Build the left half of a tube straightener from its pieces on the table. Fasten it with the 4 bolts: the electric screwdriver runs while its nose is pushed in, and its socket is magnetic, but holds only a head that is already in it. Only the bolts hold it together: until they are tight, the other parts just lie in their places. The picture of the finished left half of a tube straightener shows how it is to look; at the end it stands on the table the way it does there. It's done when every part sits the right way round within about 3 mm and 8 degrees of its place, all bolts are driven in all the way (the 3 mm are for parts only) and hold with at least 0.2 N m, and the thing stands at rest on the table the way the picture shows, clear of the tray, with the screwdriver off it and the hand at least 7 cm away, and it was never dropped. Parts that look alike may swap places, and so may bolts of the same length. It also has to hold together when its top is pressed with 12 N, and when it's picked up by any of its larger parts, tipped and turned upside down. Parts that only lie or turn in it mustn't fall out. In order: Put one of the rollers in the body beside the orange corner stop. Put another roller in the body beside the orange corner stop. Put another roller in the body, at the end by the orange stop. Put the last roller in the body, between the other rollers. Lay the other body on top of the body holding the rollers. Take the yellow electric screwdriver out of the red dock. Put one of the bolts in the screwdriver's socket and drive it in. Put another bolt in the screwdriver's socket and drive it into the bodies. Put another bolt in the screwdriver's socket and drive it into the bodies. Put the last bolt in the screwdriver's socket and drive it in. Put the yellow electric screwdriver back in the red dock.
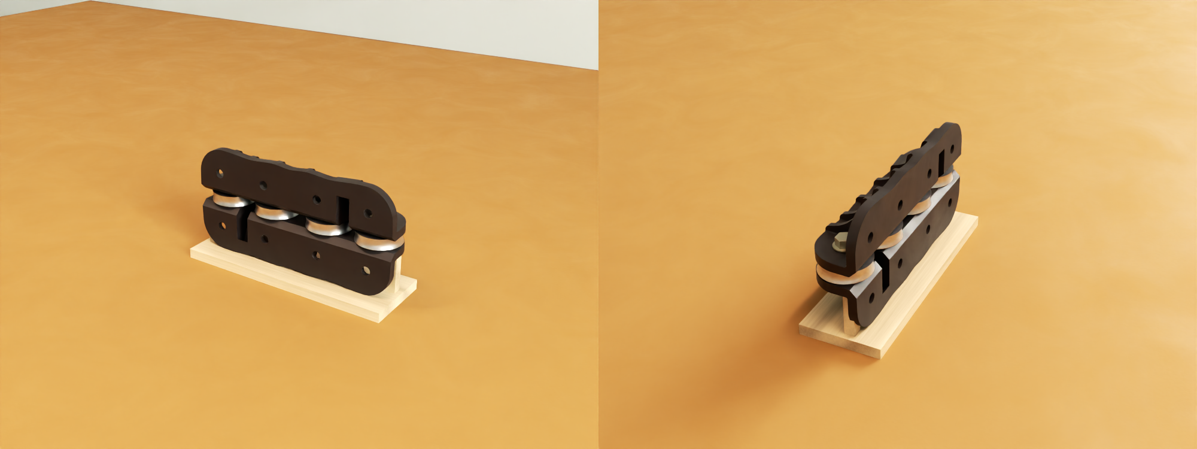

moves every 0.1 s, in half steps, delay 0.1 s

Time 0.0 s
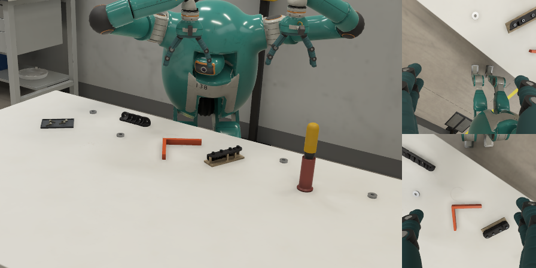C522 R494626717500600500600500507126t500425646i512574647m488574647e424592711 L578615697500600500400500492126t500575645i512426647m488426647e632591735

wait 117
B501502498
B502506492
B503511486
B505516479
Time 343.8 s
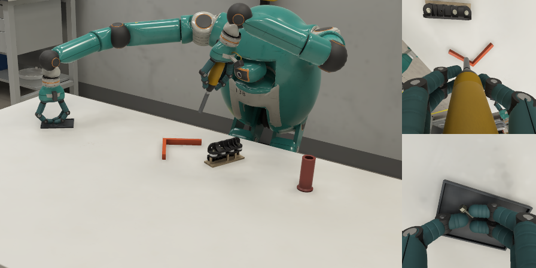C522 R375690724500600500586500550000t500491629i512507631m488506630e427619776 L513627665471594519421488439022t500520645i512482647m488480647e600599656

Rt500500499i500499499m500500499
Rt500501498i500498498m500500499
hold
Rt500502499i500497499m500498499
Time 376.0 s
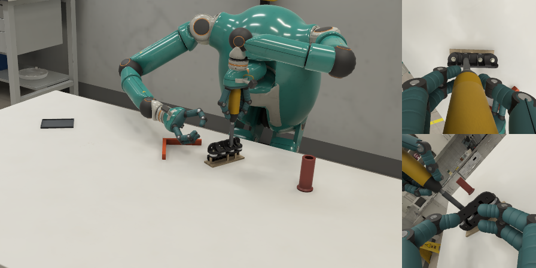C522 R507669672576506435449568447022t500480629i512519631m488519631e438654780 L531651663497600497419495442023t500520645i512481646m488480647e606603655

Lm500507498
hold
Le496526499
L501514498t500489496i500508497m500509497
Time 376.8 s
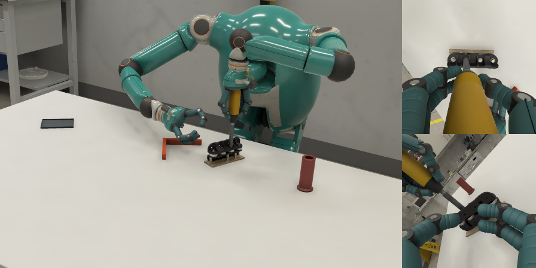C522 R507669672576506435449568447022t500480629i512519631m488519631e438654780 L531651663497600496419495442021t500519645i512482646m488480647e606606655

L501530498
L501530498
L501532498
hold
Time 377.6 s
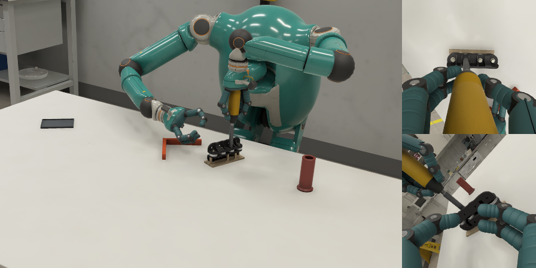C522 R507669672576506435449568447022t500480629i512519631m488519631e438654780 L531652663497600496419495442021t500519645i512482646m488480647e606607655

hold
hold
L501532498
hold
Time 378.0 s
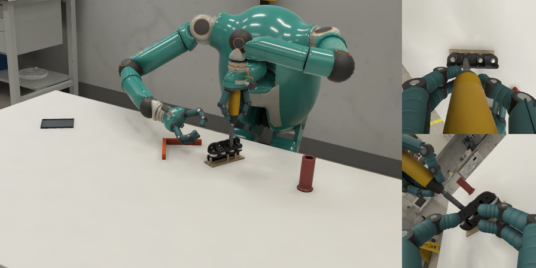C522 R507669672576506435449568447022t500480629i512519631m488519631e438654780 L531652663497600496419495442021t500519645i512482646m488480647e606607655

hold
L501532498
hold
L501532498501500498500
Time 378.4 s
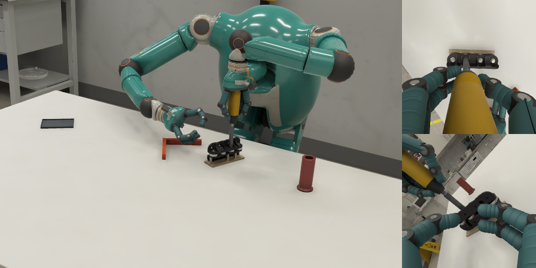C522 R507669672576506435449568447022t500480629i512519631m488519631e438654780 L531652663497600496419495441021t500519645i512482646m488480647e606607655

hold
hold
Le502536501
hold
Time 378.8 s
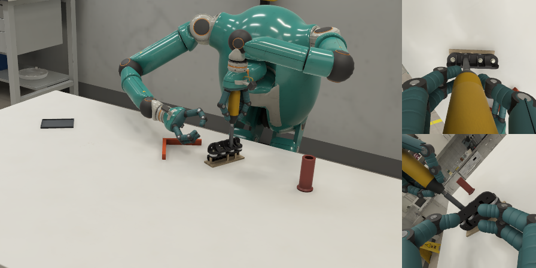C522 R507669672576506435449568447022t500480629i512519631m488519631e438653780 L531652663497600496419495441021t500519645i512482646m488480647e605608655

hold
hold
hold
hold
hold
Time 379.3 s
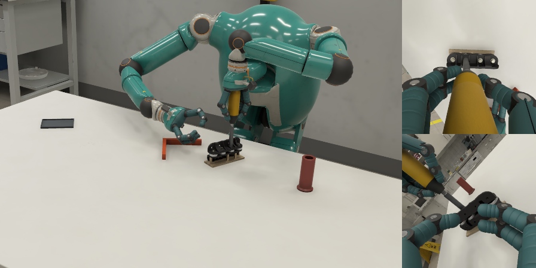C522 R507669672576506435449568447022t500480629i512519631m488519631e439653780 L531652663497600496419495441021t500519645i512482646m488480647e605609655

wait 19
R499500492499498507500 L503528497
R500496484497496516500t500498500i500502500m500502500 L503524497
R501490470495490529500t500489501i500511500m500511500 L503520497
R503486458492486545500t500484505i500519508m500519508 L503516500
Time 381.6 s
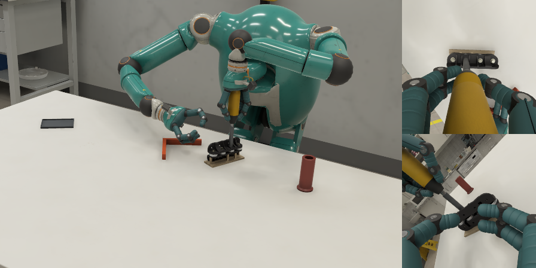C522 R508669670577511437445563445024t500479629i512520631m488520631e436648774 L531652663497600496419496441021t500519645i512482646m488480647e605609655

R502480447489482558500t500482512i500520514m500520514
R504478441488480565500t500477514i500522513m500522513
R505478437487480570500t500472511i500526508m500526508
R506480438487480570500t500471505i500529503m500529503
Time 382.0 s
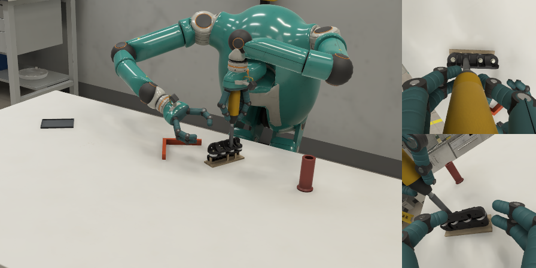C522 R509665658572543446433525430083t500449645i512550646m488550646e434625755 L531652663497600496419496441021t500519645i512482646m488480647e605609655

R504488447490484556500t500476501i500521501m500521501
R504498457494490539500i500513499m500512500
R501508470496494520500i500506500m500506500
R501510480499498507500t500498500i500503500
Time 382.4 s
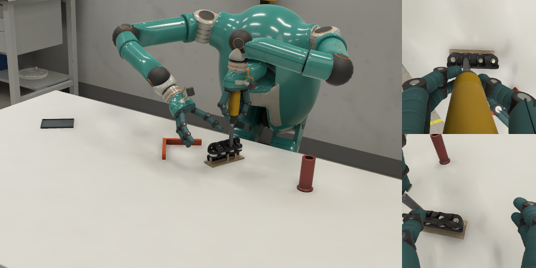C522 R509664649561560449435501424126t500426646i512572647m488571647e439613743 L531652663497600496419495441021t500519645i512482646m488480647e605609655

R499508489
hold
hold
hold
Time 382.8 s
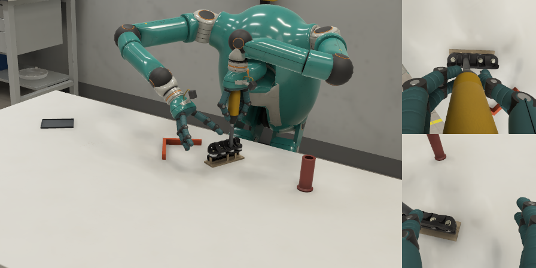C522 R509665647561561449435500424126t500425646i512574647m488574647e440613742 L531652663497600496419495441021t500519645i512482646m488480647e605609655

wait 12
L501512498
L501508498
R500506497 L501502498
R500510500 L503498500
R499516502 L503498500
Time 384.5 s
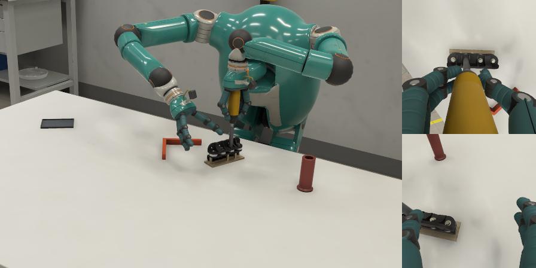C522 R509666647561561449435500424126t500425646i512574647m488574647e440614742 L531651663497600497419496441021t500519645i512482646m488480647e605609655

R499520502 L500498500e503488500
R498520499 L500500500t500481492
R500518500e503504497
R500518500
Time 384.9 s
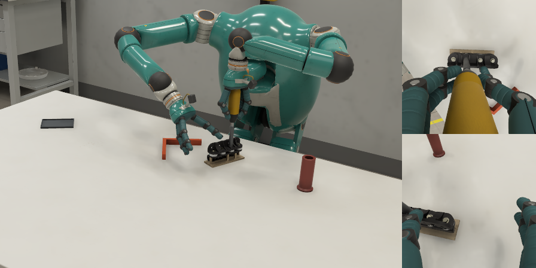C522 R509669647561561449435500424126t500425646i512574647m488574647e440616741 L531651663497600497419496441021t500520645i512482646m488480647e606607655

R500516500
R500514500
R502514501t500501500
R502514501
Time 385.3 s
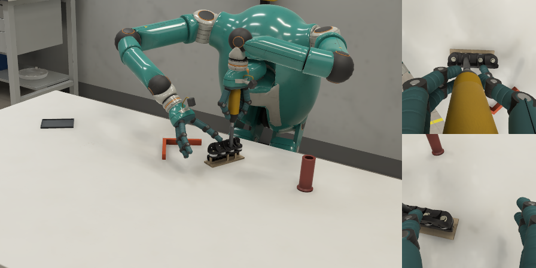C522 R509671647561561449435501424126t500424645i512574647m488574647e440617741 L531651663497600497419496441021t500520645i512482646m488480647e606607655

hold
Rt500502501
Rt500503501
hold
hold
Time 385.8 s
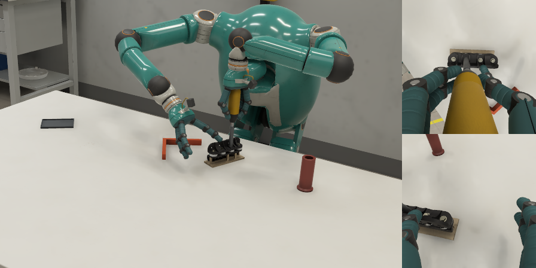C522 R509671647562560450435502424126t500424645i512574647m488574647e441617741 L531651663497600497419496441021t500520645i512482646m488480647e606607655

Rt500504501 L501496498
R500512503t500504502 L500492500
L500484500
L497474500
Rt500504502 L498470499e497470500
L500472497e502460501
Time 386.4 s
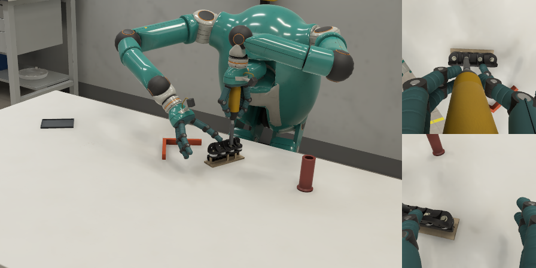C522 R509671647562560450435502424126t500424645i512574647m488574647e440618741 L531648663497600497419496441021t500520645i512482646m488480647e605604655

L501476498
L500480500
Rt500504501 L501492498
hold
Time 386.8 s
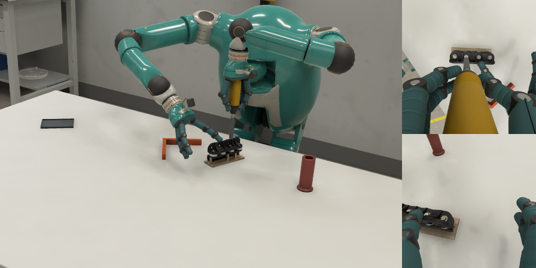C522 R509671647562560450435502424126t500424645i512574647m488574647e440618741 L531643663498600497419496441021t500520645i512482646m488480647e605600655

hold
hold
hold
Rt500505502
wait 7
Rt500505503
L500498500
hold
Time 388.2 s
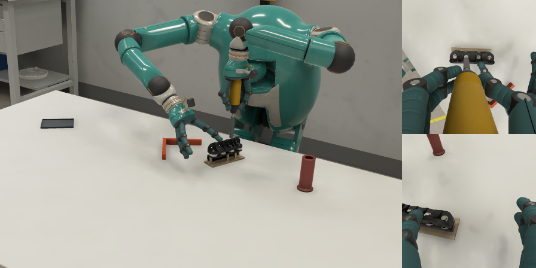C522 R509671647562560450435502424126t500425646i512574647m488574647e440618741 L531643663498600497419496441021t500520645i512482646m488480647e605600655

Rt500505502
hold
Rt500505501
hold
hold
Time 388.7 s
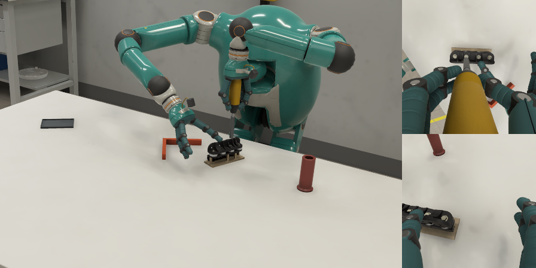C522 R509671647562560450436503424126t500425645i512574647m488574647e440618741 L531643663498600497419496441021t500520645i512482646m488480647e605600655

hold
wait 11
R500510500 L500494500
R500506500 L501488498
R500498500 L509476495500496500500
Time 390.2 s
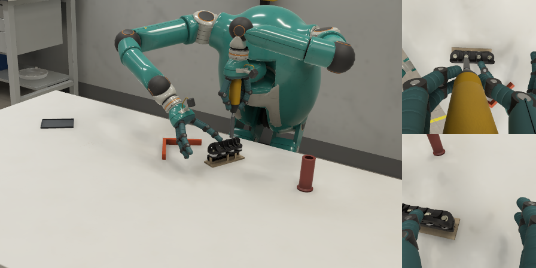C522 R509671647562561450436502424126t500425645i512574647m488574647e440617741 L531642663498600497419496441021t500520645i512482646m488480647e605599655

R500486500t500504502 L521462486500488500500e519472502
R498472506498500506500 L534456474500480500500e536454506
R496458520501500506500t500498500 L549456462500472500500
R490458535505500507500t500496499 L560464451500466500500
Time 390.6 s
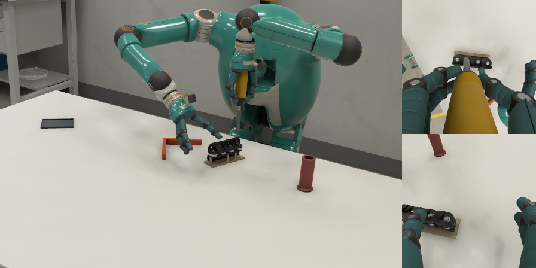C522 R508664650559563450435500424126t500428647i512574647m488574647e440610743 L540633657498600496430496428021t500520645i512482646m488480647e613592656

R479476552513500513500t500496498 L570480446501462498500
R465474562516500521500 L573480438500458500500
R457486579523500529500 L581490434500456500500
R450492588528500533500 L583496436500456500500
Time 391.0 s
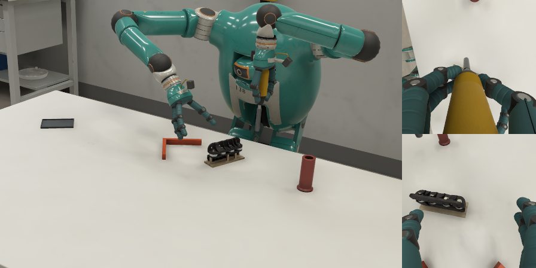C522 R500661665547578459435500424126t500425645i512574647m488574647e436598750 L557630643499600496456496410021t500520645i512482646m488480647e627591657

R441494589530500532500 L577500439498458499500e560492515
R440496587530500532500e493460538 L575500439498458499500
R444496586529498531500 L576500435500456500500e547496515
R446500585529498531500 L577506436501456498500
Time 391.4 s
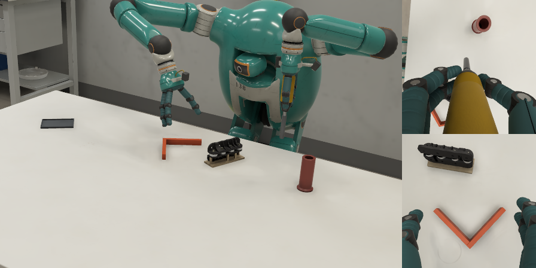C522 R489659682530592474435500424126t500425645i512574647m488574647e434589759 L571630631500600496483496402021t500520645i512482646m488480647e639589661

R445496587530500532500 L573508441501460498500
R449486579528500533500 L562496452497468500500
R455492572526500529500 L545500467498478499500
R466496555519498521500 L528502479498486499500
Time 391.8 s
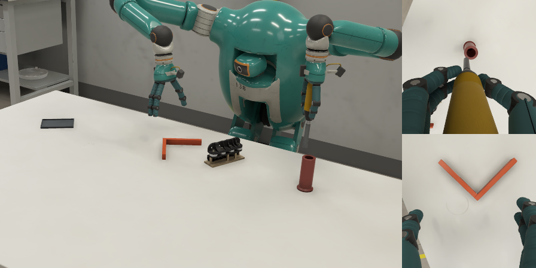C522 R476658701506600495435500424126t500425645i512574647m488574647e433584764 L585631620502600496508496400021t500520645i512482646m488480647e645590663

R476500540514498514500e504488508 L512506489500492500500
R487502523508500509500 L503506497e502504501
Re503500500 L499502502m500515495
Le502484504
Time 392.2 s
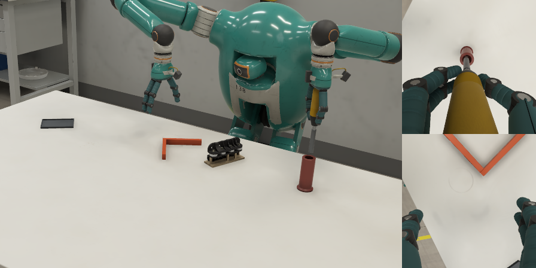C522 R474657704500600498435499424126t500425645i512574647m488574647e433581766 L586631619501600495511495401021t500520645i512482646m488480647e645591663

Re500516497
Le502486504
R501508506503500500500e500510497
Le502486504
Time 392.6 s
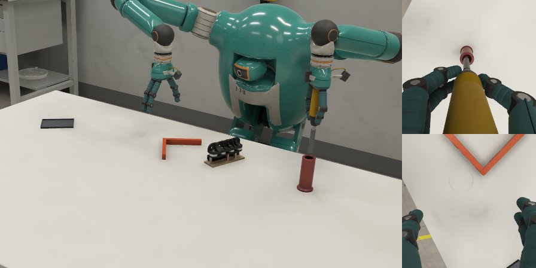C522 R474658704501600499435500424126t500425645i512574647m488574647e433581766 L586631619501600495511495401021t500520645i512482646m488480647e645591663

hold
hold
hold
hold
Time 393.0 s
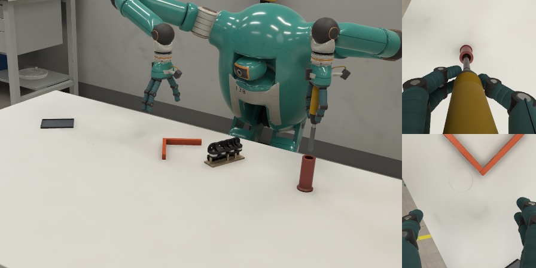C522 R474659705501600500435500424126t500425645i512574647m488574647e433582766 L586633619502600496511496401021t500520645i512482646m488480647e645591663

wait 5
R500500500
hold
hold
hold
L500500500
L499504502
L500510503
L502516501
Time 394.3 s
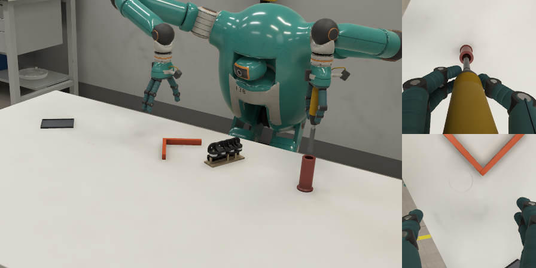C522 R474659705501600500435500424126t500425645i512574647m488574647e433582765 L586634620502600496511496401021t500520645i512482646m488480647e645591663

L502526501
L500538500
L498548499
L500556497
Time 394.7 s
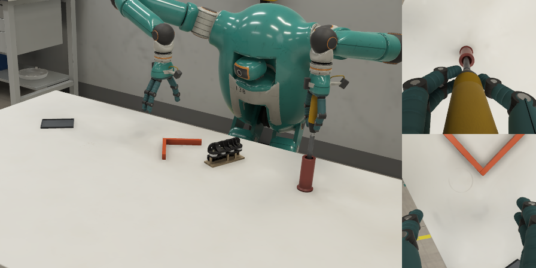C522 R474659705501600500435500424126t500425645i512574647m488574647e433582765 L586642620502600496511496401021t500520645i512482646m488480647e647594663

L500558497
L500556500
L502548501
L502538501
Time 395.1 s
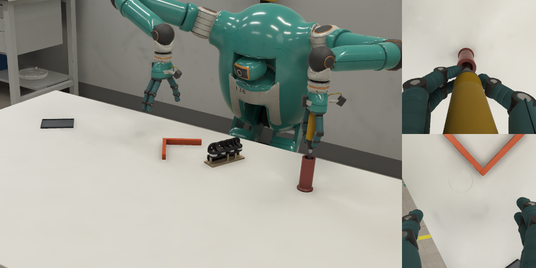C522 R474659705501600500435500424126t500425645i512574647m488574647e433582765 L586654619502600496511496401021t500520645i512482646m488480647e647599662

L499526502
L499516502
L500508500
L500504500
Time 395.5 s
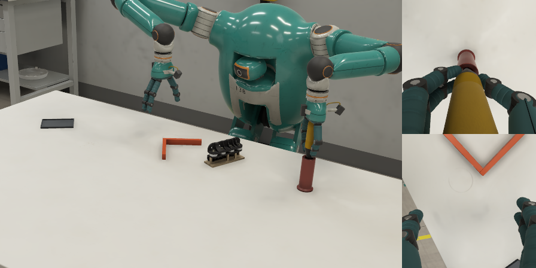C522 R474659705501600500435500424126t500425645i512574647m488574647e433582765 L586659619502600496511496401021t500520645i512482646m488480647e648600662

hold
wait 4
L500500500
L499502502
L499504502
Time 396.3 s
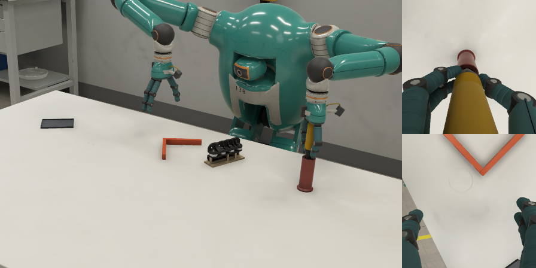C522 R474659705501600500435500424126t500425645i512574647m488574647e433582765 L586659619502600496511496401021t500520645i512482646m488480647e648601662

L500504500
L500506500
L500506500
L500506500
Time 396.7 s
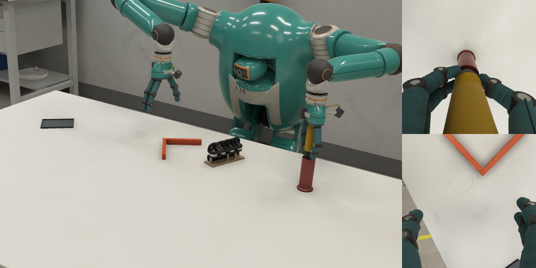C522 R474659705501600500435500424126t500425645i512574647m488574647e433582765 L586661619502600496511496401021t500520645i512482646m488480647e648601662

L500498500
hold
hold
hold
